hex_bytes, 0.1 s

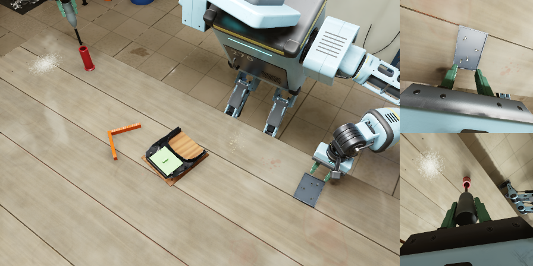R -522 767 1175, 0 100 0, 90 0 44, 37. L 403 992 565, -12 99 1, -84 -11 53, 41. Base. Camera 1062, -1 80 60, 100 1 0

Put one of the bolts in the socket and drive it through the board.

800800800800800800FF77E27D285D8517DA803A93800800800
